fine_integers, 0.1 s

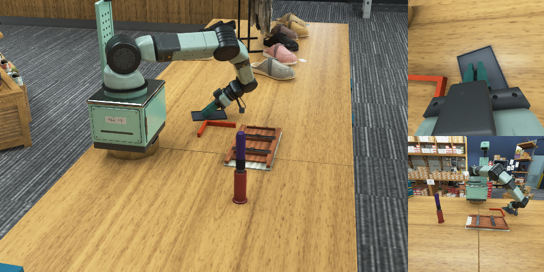R 199 355 22, -76 -14 -63, -18 98 0, 10. Camera 688 -1697 901, -21 88 -43, 97 23 -1
19858,35490,2163,2090,-22453,961,1019

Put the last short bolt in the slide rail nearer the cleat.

19858,35489,2164,2073,-22473,965,2019
